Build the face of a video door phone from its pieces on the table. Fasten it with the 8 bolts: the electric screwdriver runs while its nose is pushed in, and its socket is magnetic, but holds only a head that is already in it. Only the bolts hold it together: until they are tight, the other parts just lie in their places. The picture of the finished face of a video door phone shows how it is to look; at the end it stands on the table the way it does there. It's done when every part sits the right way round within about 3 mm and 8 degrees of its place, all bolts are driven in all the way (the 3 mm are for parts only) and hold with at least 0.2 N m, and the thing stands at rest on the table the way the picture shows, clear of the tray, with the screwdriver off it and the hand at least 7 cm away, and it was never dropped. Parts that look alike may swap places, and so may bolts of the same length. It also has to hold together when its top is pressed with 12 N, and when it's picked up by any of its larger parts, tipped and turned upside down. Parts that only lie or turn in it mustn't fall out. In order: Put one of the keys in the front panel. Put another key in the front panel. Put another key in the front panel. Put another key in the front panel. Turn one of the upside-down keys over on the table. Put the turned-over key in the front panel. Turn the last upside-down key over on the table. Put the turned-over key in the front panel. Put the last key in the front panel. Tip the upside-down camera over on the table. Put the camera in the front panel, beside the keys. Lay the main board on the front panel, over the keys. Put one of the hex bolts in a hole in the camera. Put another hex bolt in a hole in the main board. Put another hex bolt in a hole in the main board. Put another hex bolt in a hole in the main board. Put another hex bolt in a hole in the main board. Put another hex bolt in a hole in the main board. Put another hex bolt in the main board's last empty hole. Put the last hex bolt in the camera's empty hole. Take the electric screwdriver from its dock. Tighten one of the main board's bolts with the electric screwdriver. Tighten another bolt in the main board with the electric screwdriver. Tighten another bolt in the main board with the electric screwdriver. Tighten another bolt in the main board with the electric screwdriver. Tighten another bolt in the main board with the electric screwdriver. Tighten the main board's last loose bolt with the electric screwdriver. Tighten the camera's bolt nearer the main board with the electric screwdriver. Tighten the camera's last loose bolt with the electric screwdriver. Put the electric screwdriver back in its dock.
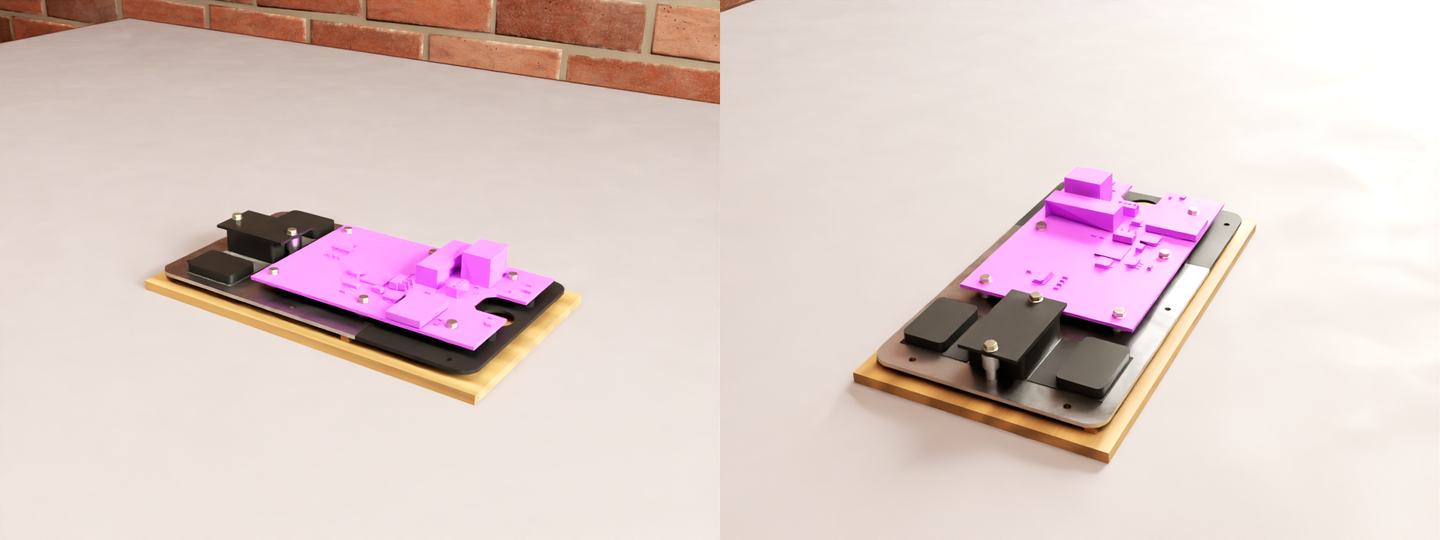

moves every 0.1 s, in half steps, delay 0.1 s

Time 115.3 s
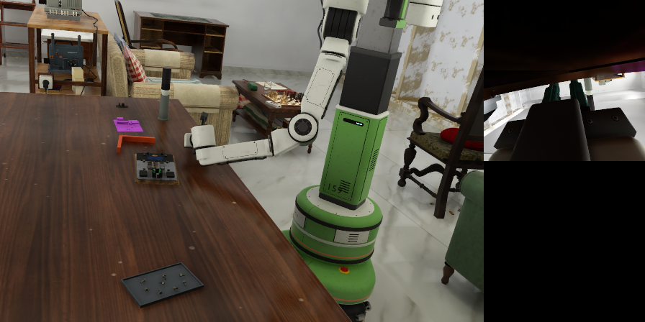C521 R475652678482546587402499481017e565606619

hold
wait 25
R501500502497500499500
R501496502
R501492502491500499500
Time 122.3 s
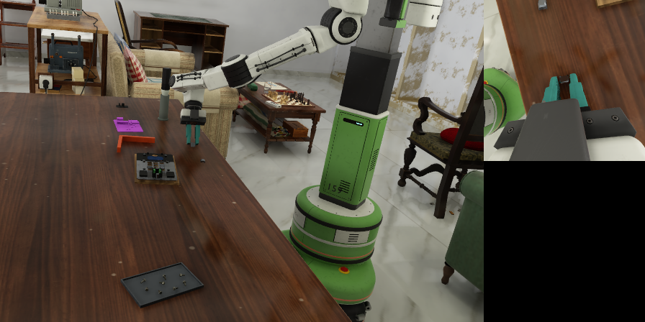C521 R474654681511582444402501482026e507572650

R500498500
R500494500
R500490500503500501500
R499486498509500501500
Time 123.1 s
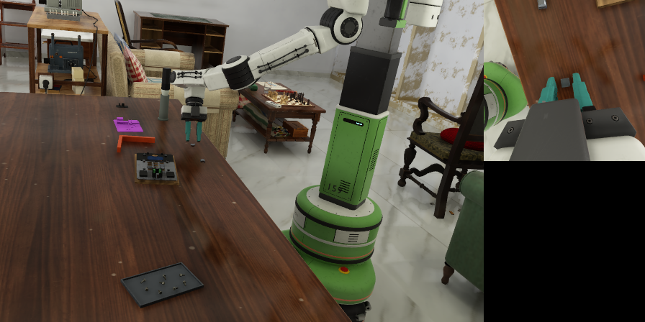C521 R474651681509589454402500482031e509572640

R501494493551500509500
R501496493546500507500
R501498497535500507500
R501498497526500505500
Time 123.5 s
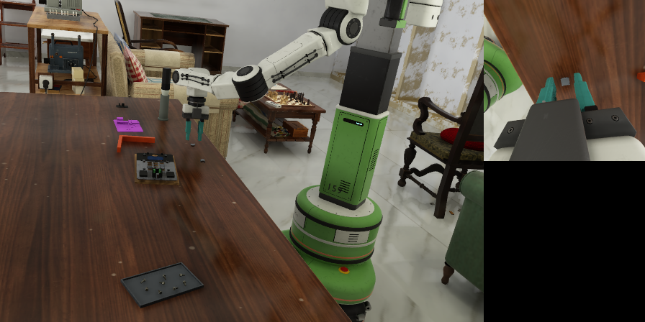C521 R474649680503599484402500481035e519576619

R502500499514500503500
R499500498
hold
hold
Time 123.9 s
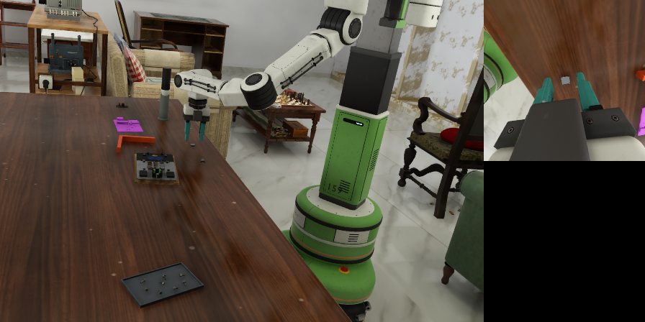C521 R475649679500600500402499481044e524579614

hold
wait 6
R500498500502500499500
hold
hold
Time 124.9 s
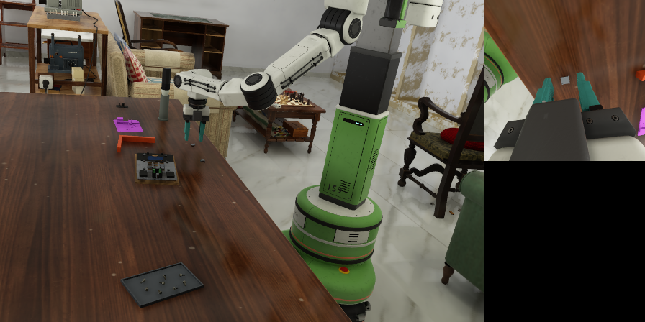C521 R474649679500600500402500481044e524579614

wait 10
R501502502500502500483
R499508507
R498514512
R499516513500502500500e494500511
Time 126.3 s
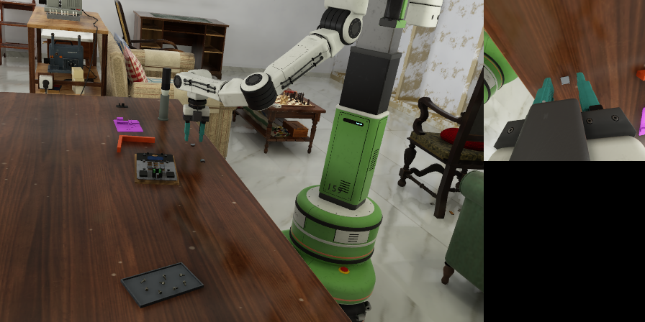C521 R474650680500600500402500482044e524579614

R499516509
R499516503
R501516502
R500514500
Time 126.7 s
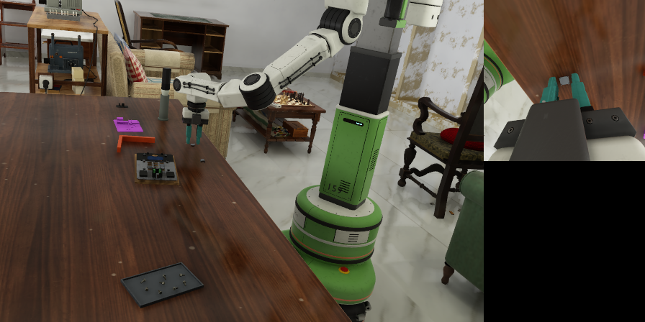C521 R474653681500600500401500483027e523579616

R500512500
R500508500
R500504500
R500502500
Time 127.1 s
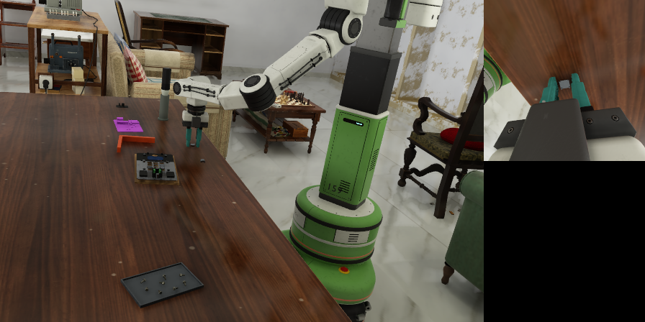C521 R474656682500600500401500483027e524581617

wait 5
R500500500
R501498502
R501494502
R501492502
R500492500
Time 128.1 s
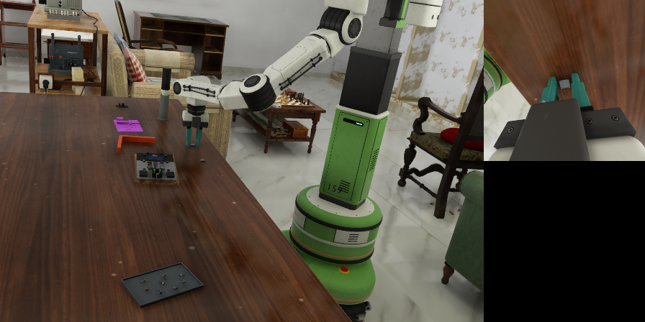C521 R474656682500600500401500483027e524581617

hold
hold
R500500500500500500473
hold
hold
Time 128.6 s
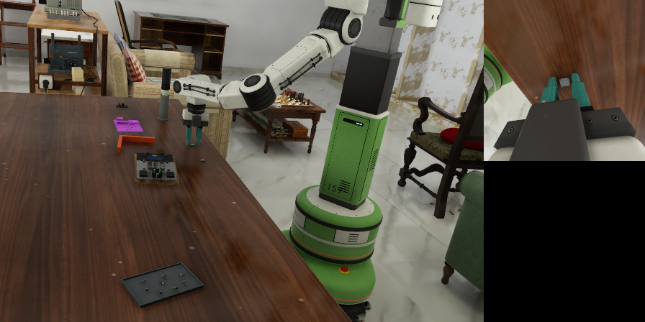C521 R474655682500600500401500483027e524580617

hold
hold
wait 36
R500498500
R500494500
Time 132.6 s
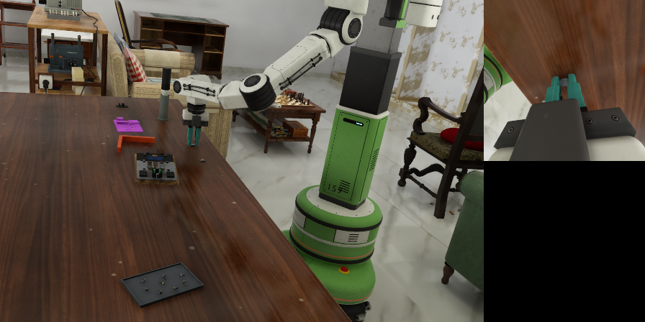C521 R474655682500600500401500483016e524580617

R499488498
R496480491
R490472480
R482466462e497476473
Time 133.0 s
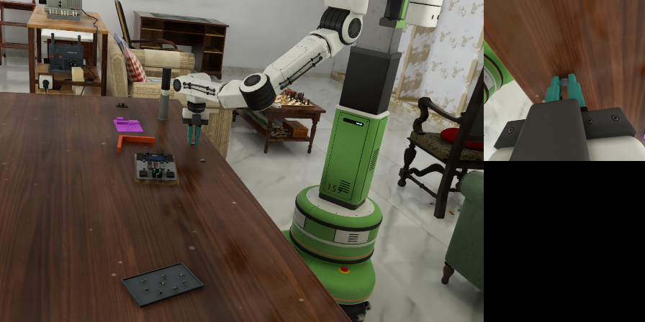C521 R474653681500600500401500483016e524580616

R476464447
R467468431
R463476420
R460486413e508476466
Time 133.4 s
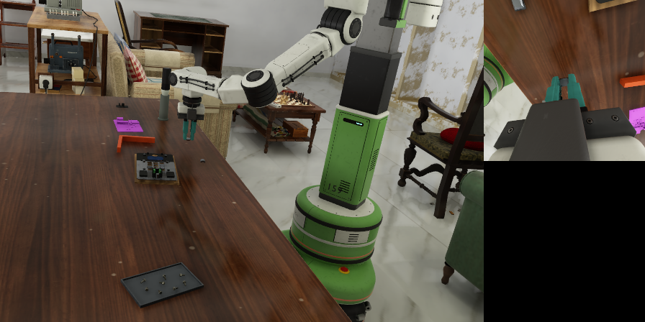C521 R469646670500600501401500483016e524575610

R459494411498498501500
R458498409
R458500409e504484479
R458500409
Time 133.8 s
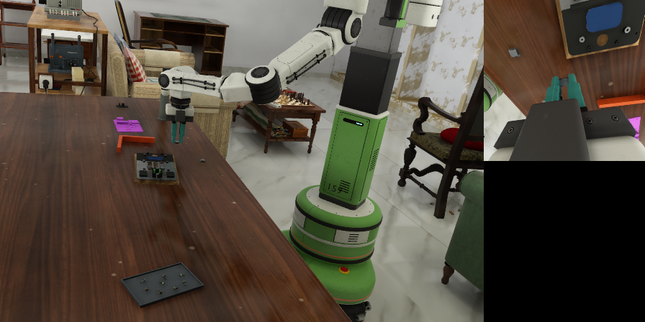C521 R460644651500600500402500482016e526571604

R459500411
R460502413500498500500
R462504414e490482498
R465506421
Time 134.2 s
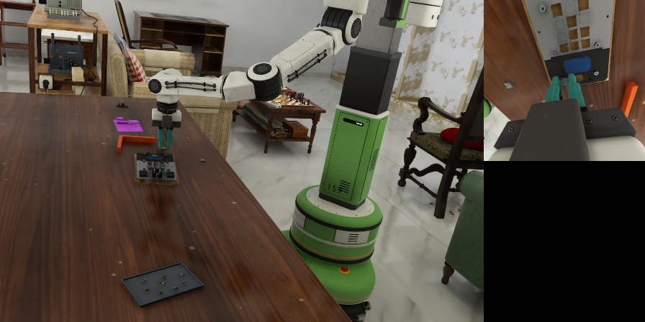C521 R452644632500600500402500482016e526568601

R468508433
R476508453
R484504467
R492502482
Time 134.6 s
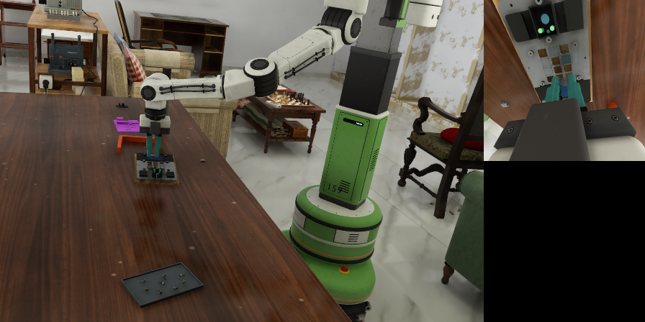C521 R445646618500600500402500481016e523565602

hold
R500500500
hold
hold
hold
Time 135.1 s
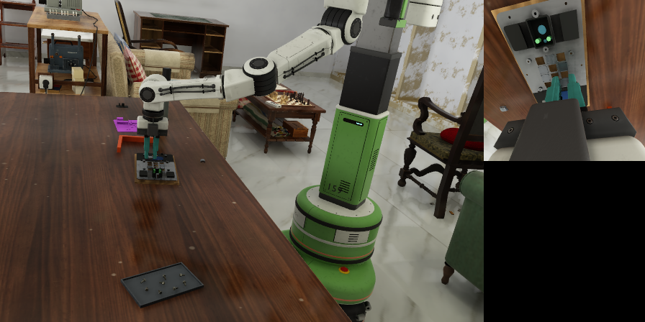C521 R444646615500600500402500481016e523565603

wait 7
R500500500
R500504500
R500510500
R500516500
R500518500
R500518500
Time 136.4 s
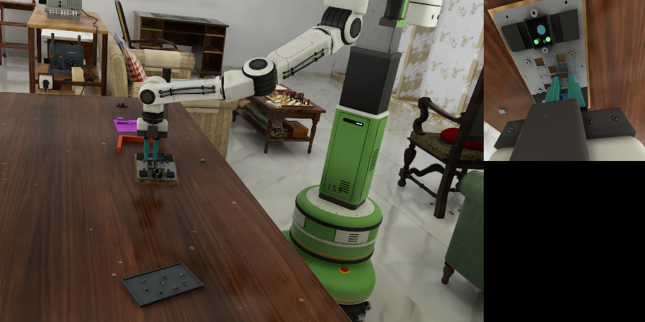C521 R444648615500600500402500481016e522566604

R500514500
R500510500
R501506502
hold
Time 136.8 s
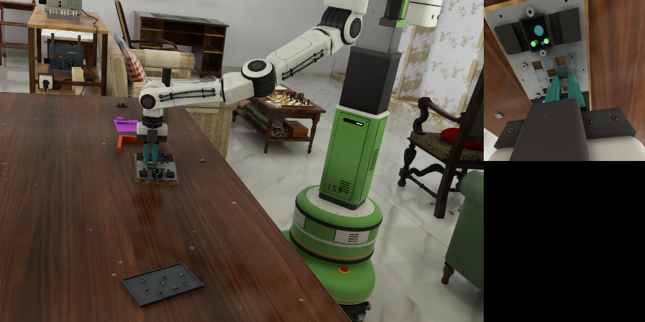C521 R444652615500600500402500481016e522567605

R500502500
hold
hold
hold
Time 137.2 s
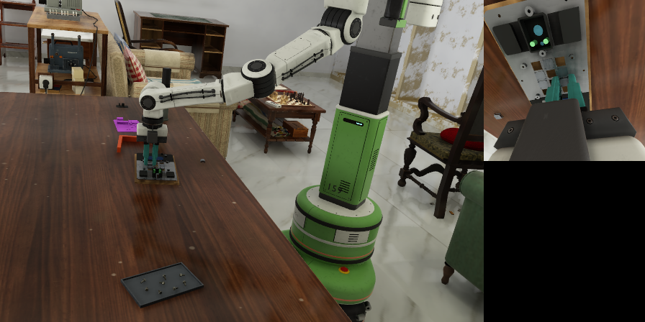C521 R444652615500600500402500481016e522567606

hold
hold
hold
hold
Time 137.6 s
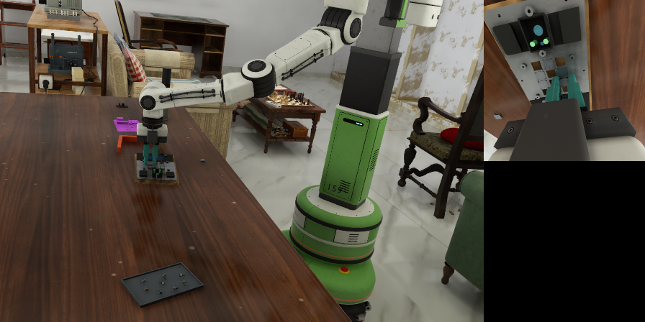C521 R444652615500600500402500481016e522567606

hold
hold
hold
hold
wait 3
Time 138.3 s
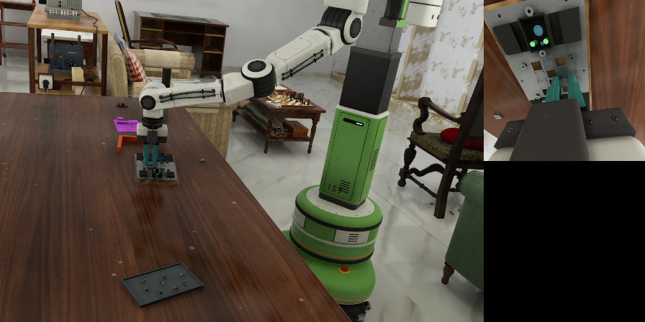C521 R444652615500600500402500481016e522567606

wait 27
R500498500
hold
R500498500500500500515
R501500502500500500505
hold
hold
hold
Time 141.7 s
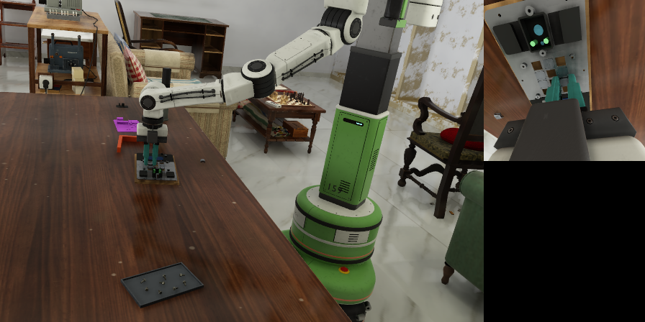C521 R444652615500600500402500481018e522567606

hold
R500498500
R500494500
R503488501
R510480504
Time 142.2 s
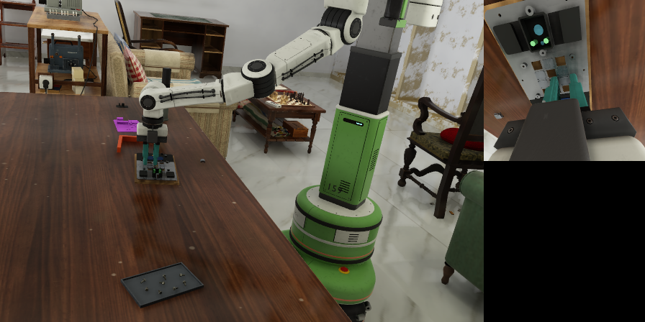C521 R444652615500600500402500481021e522567605

R522476511e520494470
R538472519
R552472531500500500523
R565478538
